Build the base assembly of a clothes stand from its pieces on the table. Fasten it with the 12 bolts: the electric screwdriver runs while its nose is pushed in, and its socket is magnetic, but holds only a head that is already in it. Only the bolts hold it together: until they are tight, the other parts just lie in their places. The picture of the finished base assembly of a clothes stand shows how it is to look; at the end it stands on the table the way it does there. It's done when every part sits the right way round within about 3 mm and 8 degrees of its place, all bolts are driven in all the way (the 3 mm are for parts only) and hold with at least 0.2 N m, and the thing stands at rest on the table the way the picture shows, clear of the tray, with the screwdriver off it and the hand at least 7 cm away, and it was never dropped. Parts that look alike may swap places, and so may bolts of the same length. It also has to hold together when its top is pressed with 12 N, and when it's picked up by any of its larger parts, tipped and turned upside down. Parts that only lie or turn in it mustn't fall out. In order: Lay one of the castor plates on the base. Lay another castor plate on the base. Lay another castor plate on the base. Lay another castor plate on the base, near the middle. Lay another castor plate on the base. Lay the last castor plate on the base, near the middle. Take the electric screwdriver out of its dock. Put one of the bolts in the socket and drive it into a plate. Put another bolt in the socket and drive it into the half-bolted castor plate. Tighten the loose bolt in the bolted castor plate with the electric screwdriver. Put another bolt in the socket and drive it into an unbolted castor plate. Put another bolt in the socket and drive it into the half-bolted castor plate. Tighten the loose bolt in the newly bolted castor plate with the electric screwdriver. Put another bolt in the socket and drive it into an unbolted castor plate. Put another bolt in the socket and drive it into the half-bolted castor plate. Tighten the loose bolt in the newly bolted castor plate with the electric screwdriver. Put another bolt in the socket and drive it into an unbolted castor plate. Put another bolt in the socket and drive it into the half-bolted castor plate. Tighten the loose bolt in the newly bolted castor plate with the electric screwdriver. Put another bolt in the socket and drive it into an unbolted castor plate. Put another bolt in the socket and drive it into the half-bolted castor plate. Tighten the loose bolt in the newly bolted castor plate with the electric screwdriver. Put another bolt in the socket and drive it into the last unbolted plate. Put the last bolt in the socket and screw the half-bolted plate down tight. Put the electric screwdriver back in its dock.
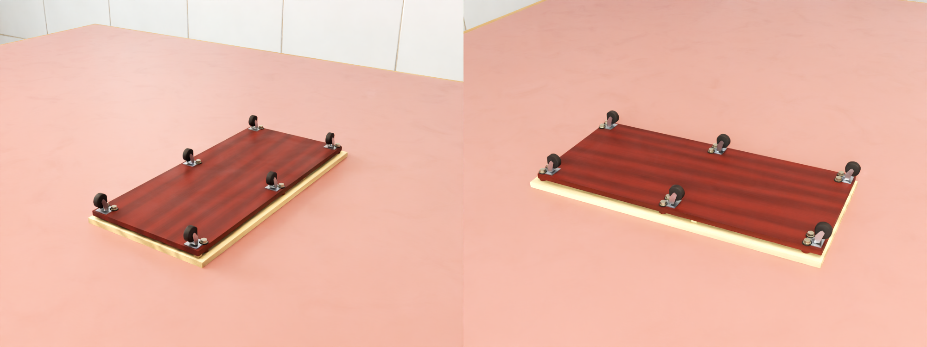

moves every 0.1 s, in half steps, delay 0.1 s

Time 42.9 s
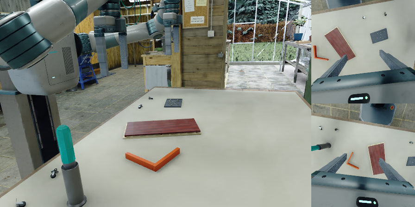C518 R466534437499600500533500595128e428504371 L520528515500600500532500595128e500497589

R498498501 L498498501
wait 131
R498498499
R498490499 L498490499
R498476499e500482500 L498476499e501480496
R498458501e500462500 L498458499e501462496
R498442501e500444500 L496440501e501442498
R496428501e500432500 L496428501e501430498
R498418501e502422501 L498418501e501420498
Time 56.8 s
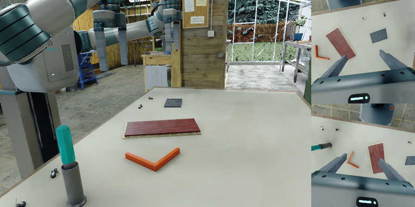C518 R466527436499600501533500595128e428496371 L520521515500600500532500595128e500489589

R498412499e502416501 L498412499e503416497
R498412499e502416501 L498412499e503416497
R498418499e502422499 L498416499e505420497
R498428501e504432499 L498428501e507430498
R498442501 L498442501e507446498
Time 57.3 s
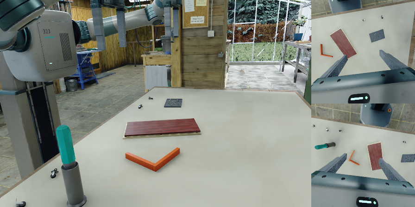C518 R466511436499600500533500594128e427480371 L520505515500600500532500595128e499473589

R498460501 L498462501
hold
hold
hold
hold
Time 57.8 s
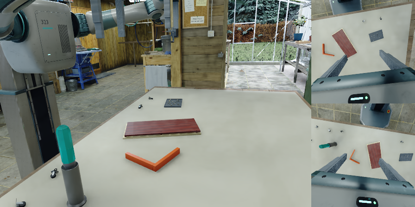C518 R466505436499600500533500594128e427475371 L520499515500600500532500595128e499469589

hold
hold
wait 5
B500509500
B500524500
B500538500
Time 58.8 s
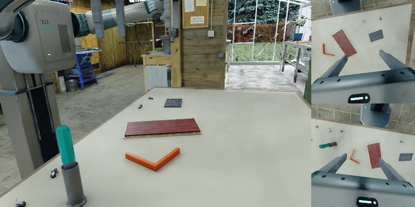C518 R466505437500600501533499595128e428475372 L520499516500600500532500595128e500468590

B500543500
B499538501
B499523500
hold
hold
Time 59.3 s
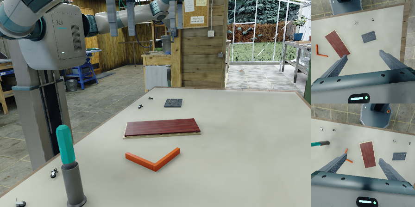C518 R473505458499600499533501595128e434475389 L528499537499600499532502595128e505469608

hold
hold
hold
hold
hold
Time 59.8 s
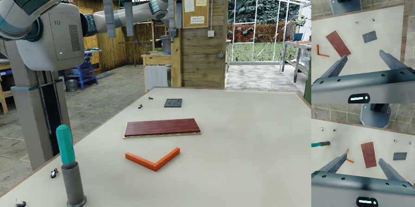C518 R472505455499600501533500595128e433475389 L526499534500600500532500595128e505468607

hold
L495496494
hold
hold
hold
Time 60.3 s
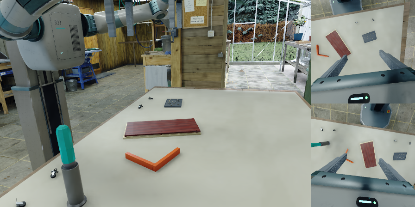C518 R472505454499600501533500594128e433475389 L526499533500600500532500595128e505468607

hold
hold
hold
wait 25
R497506495500502500494 L494506500500498500496
R496522484502504499500e476502481 L485524502501496502500e498498508
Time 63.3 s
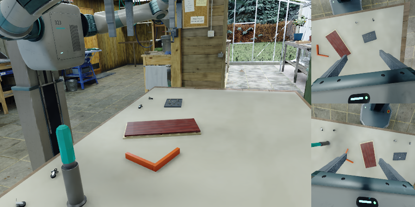C518 R472505454499600500533500594128e433475389 L526499533500600500532500595126e505468607

R497546468505510497482e449500460 L472548504503494505488e494492519
R499572448507514496500e421494442 L456576508506490508500e489482532
R499592431507518496488e406506435 L445596511507488510491e485478535
R502604421510520495500 L440610514509484513500e488486534
R503610420512522495487 L435616514508484515491
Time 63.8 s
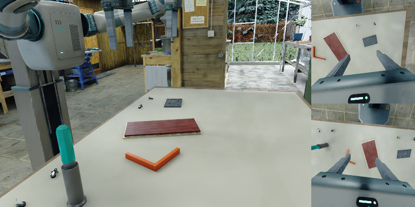C518 R472517446501600504540496592098e423474381 L520511534495600503527498596105e504466611

R505614418512522495500 L436622513508482515500
R507616419512522495488 L436628513509482513490e508554509
R507616419509522496500 L438630511509482513500
R507614419509522496487 L438628511509484513491
R506616416509522496500 L437624509511484514500
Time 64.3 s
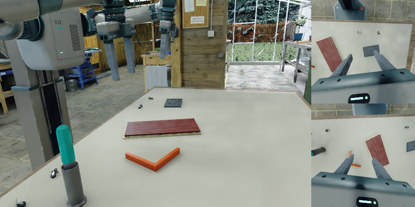C518 R474542429505599512554487583060e404489370 L507538537485598509514494599077e504475615

R504618416509522496489 L435622510511484512490
R501618419509522496500 L433620509511484512500e507564490
R498606429509520496495e444542486 L430620511511484512491
R497584445507516498500 L431618509511484512500
R501556463505512497500 L433616508511484512491
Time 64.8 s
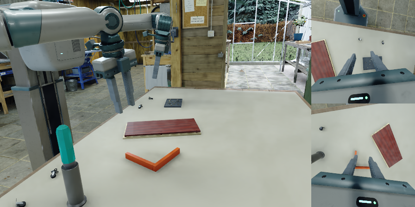C518 R475562415508598518564481574044e393499367 L496560538477596514505487599058e505485613

R499532481 L435618508511484512500
L439614509512484510495
L445602509510486509500
L454584507507490506500e498552485
L466568509
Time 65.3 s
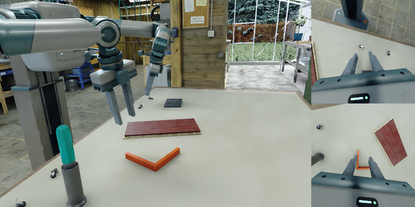C518 R475568411509598519567480571044e389501366 L484582539468593519496479598044e506499610

L476552510
R499498502 L485538510
L491526508
L494520507
L496514505
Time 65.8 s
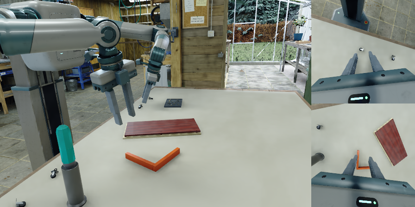C518 R475568411510598519567480571044e389500366 L480592541467592519495478597044e505506609

L497508503
L497504503
hold
hold
hold
hold
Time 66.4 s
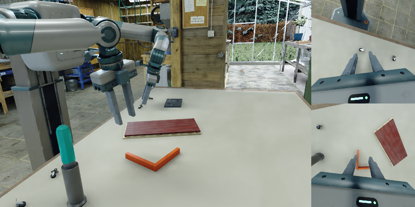C518 R475568411510598519567480571044e389500366 L480593541467592519495478598044e505506610

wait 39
L499500502500500500483
L496506505500498500500
L493514508500496500468
L491518510
L491520510500496500465
L493516508
L494514507
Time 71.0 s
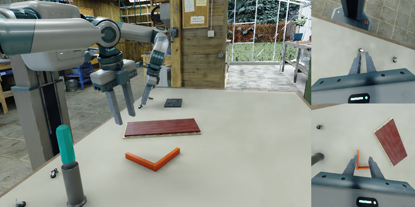C518 R475568411510598519567480571044e389500366 L479596542466592518493478597009e504508611

L494510505500498500500
L495508503
L497508503
L496508505
L496508505
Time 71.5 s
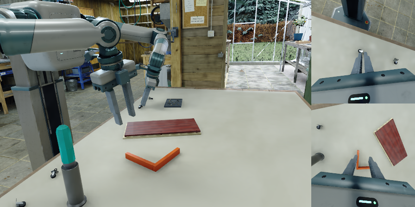C518 R475568411510598519567480571044e389500366 L478598543466592518492478597009e504510611

L497506503
L498504501
hold
L498500501500500500491
hold
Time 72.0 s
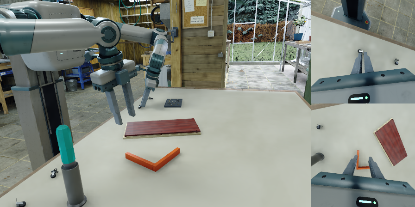C518 R475568411510598519567480571044e389500366 L478600543466592518492478597009e504510611

hold
hold
hold
hold
hold
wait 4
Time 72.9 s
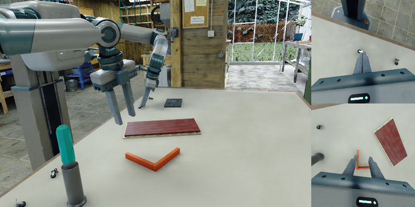C518 R475568411510598519567480571044e389500366 L478600543466592518492478597000e504510611

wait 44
R500498506502502501500 L499492502
R506498516507514504500 L500474500
R515498534514528508503 L501454496498500499500
R529498552525546516500 L506438487495500496500
R538498569531558522494 L515434471487500494500
R543498579536568527500 L530438440478498489500e507464498
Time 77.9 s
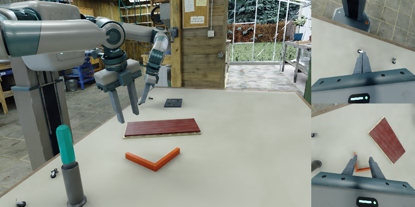C518 R478568417507596528581478554041e394502367 L479592541467593516492481598000e504506612

R547498582538572534500 L542448412467498486500
R544500584539574538500 L555456391459498482500
R545500582538572540500 L563462379454498478500
R545500582537572544500 L568464374450498477500
R545500580537570546496 L569462372450498477500
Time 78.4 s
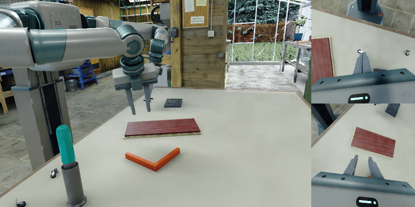C518 R487568433503587549600495504041e405507372 L489583521479597491490507599000e505503611

R547500582535568550500 L569464372450498477500e501510488
R547498582536564554500 L567464372451496475500
R547496581535562558500 L564464373449496475500
R546498578535560560500 L561464376451496475500
R546498578534558562500 L558464386454498478500
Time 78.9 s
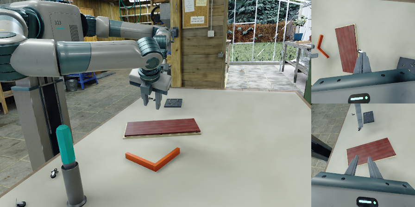C518 R497569449498573568587535465037e416513379 L502577496494591460492540591000e505506608

R546502578531554563497 L550470400460498480500
R541506574527546558500e557528548 L534484420471498485500
R534512570521534548500 L519500443480498490500
R519516562514522531500 L505514460
R506522552 L499522475
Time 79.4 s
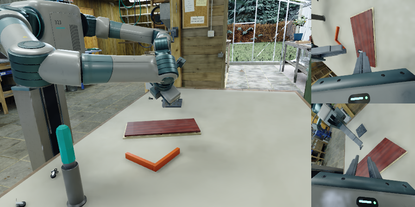C518 R505570463495558581555569453034e426519388 L509574481503582443495557582000e505511603

R499520539 L496518486
R498516529
R498512522
R497510518
hold
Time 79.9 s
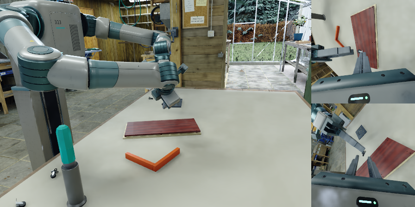C518 R505574469496557582552571453034e427521390 L509577479503582443495558582000e505513602

R498502508 L498498499
hold
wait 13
R497500503500500500486
R495504511
R494508515500500500482
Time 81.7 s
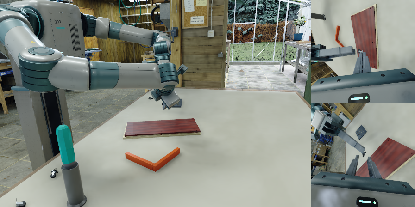C518 R505575469496557582552571453034e427522390 L509577479503582443495558582000e505513602

R495510517
R496510515
R496508513
R497508512
R497506512
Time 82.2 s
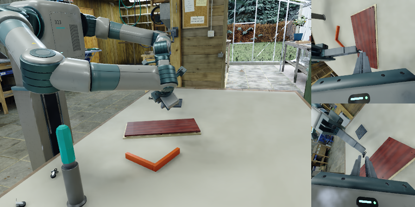C518 R504577472496557582552571453016e427523391 L509577479503582443495558582000e505513602

R497504512
R497504512
R497502510
R498502506
hold
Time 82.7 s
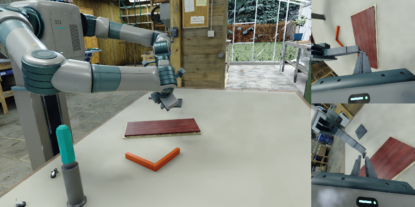C518 R504578474496557582552571453016e427524391 L509577479503582443495558582000e505513602

R499498502501500498484
hold
hold
R498496501500500500500
hold
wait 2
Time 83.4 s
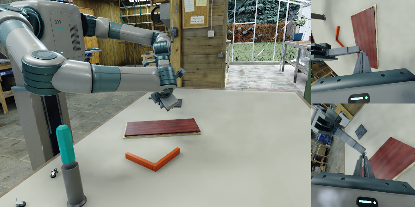C518 R504578474496558582552571453007e427524391 L509577479503582442495558582000e505513602

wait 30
L499500502500500500514
L499500502500500500509
hold
hold
L498496501500500500507
L497486510
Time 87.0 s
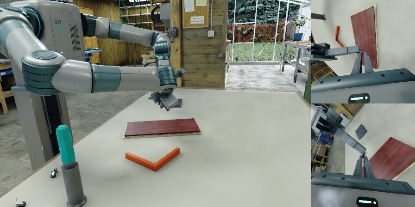C518 R504578474496557582552571453007e427524391 L509577479503582443495558582009e505513602

L496470522500500500513
R502494492499498496500 L493458540501496502500
R506488481496494491500 L490454555506492508504
R516488473490482476500 L485468579513478518500e497462547
R526494474481466457500 L480488605523462534500
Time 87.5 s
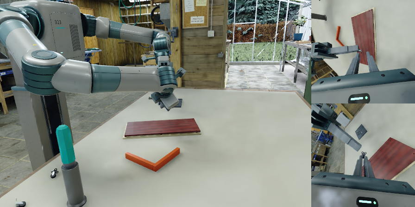C518 R504577472496558581555569453007e428523391 L508571485503583444492556582027e505508608

R537502480476452441500 L474508626533446543500
R545508480470442433500 L472518640538436549505
R550510479468436432500 L472526646542430548500
R550510479467432434500 L471528648545428545500
R552510478469428437500 L469532649548426541500e487482546
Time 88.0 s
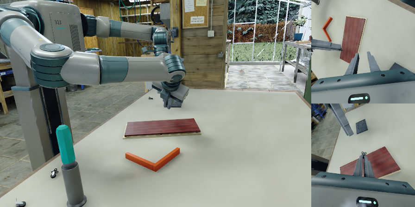C518 R511578468496571571586538467007e433520395 L504572507496592460453533582032e503504618

R552510480468426439500e554468545 L466534651549424537505
R552508478469422443500 L468534653553424532500
R552506478468420447500 L468534651554422528500
R550506477467416451500 L473532648555422525500
R550506477465416454500 L474532647557422519505
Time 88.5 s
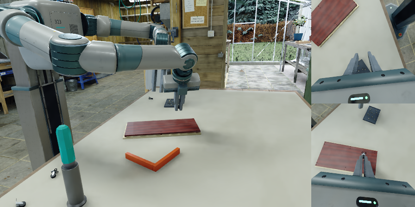C518 R523580464497586550598493518007e445513405 L498580538485598490412491546037e498501629

R550504477466414459500 L476526645558424515500
R548504479465412463500 L474522645560424509500
R548502479466410467500 L475520634557430506500
R548500477467408471500 L478520617551440503500
R548502477466406475500 L481526586537458501500
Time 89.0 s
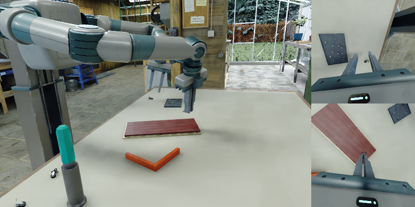C518 R533582460498596528566480572007e454507416 L494585566474595516404475490042e494501637

R551504475466406480500 L484534556523476498505
R548510477467410484500 L485534531
R547512476468416489500 L487530515506496500497
R534524483475434493500 L490522507
R520538489483458495500 L491518504
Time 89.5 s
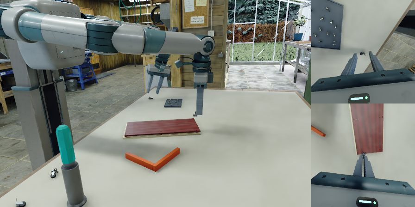C518 R543584456499600506510494599007e462504430 L491591576471592525406478473044e493503638

R508544494 L493514502
R499538496496492499500
R497528497
R496522499
R496516501
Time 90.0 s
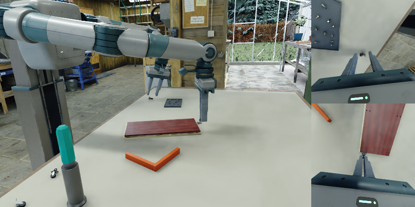C518 R545591455500600500497500600007e463507435 L491594576471592526406478473044e493505638

hold
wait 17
R496498499
hold
hold
hold
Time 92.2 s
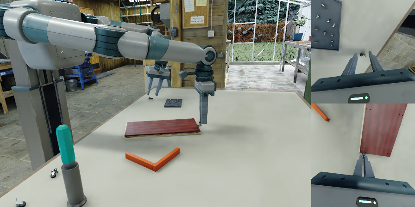C518 R545593455500600500497500600007e463508435 L491594576471592526406478473044e493505638

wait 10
R495500496
R491502495
R488504492
R486506492
R486506492
R487506494
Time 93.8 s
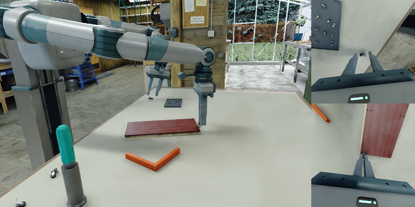C518 R544594454500600500497500600007e462509433 L491594576471592526406478473044e493505638

R489504495
R493504496
R495504496
hold
R496502499
